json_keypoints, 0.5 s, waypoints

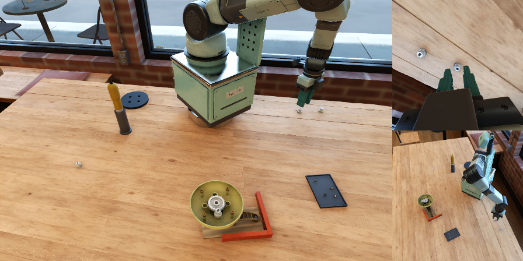R -295 214 59, 0 0 -100, 100 2 0, 24. Camera 496 680 667, -39 -63 -67, -83 55 -4
{"arm": {"points": [-295.4, 213.9, 178.6, -317.1, 213.9, 58.6, -272.9, 214.8, 58.7]}}

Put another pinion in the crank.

{"arm": {"points": [-296.1, 213.8, 146.5, -317.8, 213.7, 26.4, -273.7, 214.6, 26.5]}}
